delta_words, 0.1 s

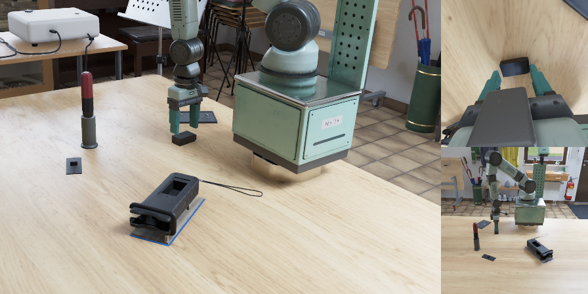R -70 596 1482, 0 100 0, 69 0 72, 65. Camera 1405, 2 40 91, 100 -6 0

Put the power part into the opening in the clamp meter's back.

R down 16 near 1 cw 1
